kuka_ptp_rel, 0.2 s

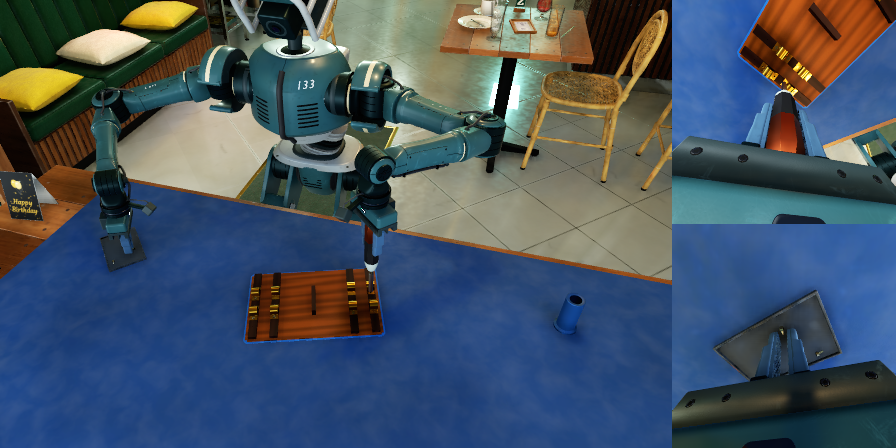R joints 73 63 -87 99 -103 80 -84, 459 -348 776, 4 -6 -100, 86 51 0, 11. L joints 94 66 -86 108 -86 97 0, 426 319 928, 0 0 -100, -67 -74 0, 31. Torso joints 312. Base. Camera 1201 518 1663, -72 -26 -64, -32 95 -3

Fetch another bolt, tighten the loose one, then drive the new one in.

R: PTP_REL {A1 -0.14, A2 -0.12, A3 -0.06, A4 -0.39, A5 0.00, A6 -0.16, A7 -0.25}
R: GRIP(0.0)
L: PTP_REL {A1 -0.01, A2 -0.06, A3 -0.01, A4 -0.06, A5 -0.01, A6 0.01, A7 0.00}
L: GRIP(0.0)
